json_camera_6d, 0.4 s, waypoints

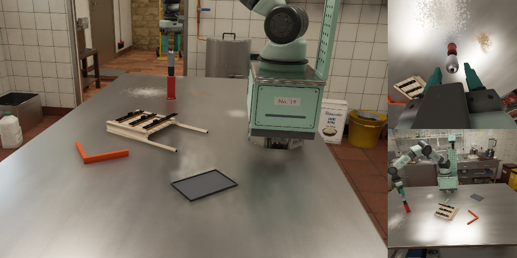R -101 -358 1571, -2 93 36, 74 -23 63, 56. Camera 469, 3 -93 -36
{"arm": {"position": [-0.101, -0.358, 1.571], "rotation": [-0.674, -0.279, 0.684, 0.739, -0.230, 0.634], "gripper": 0.056}}

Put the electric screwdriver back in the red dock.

{"arm": {"position": [-0.100, -0.384, 1.561], "rotation": [-0.679, -0.274, 0.681, 0.734, -0.232, 0.638], "gripper": 0.056}}
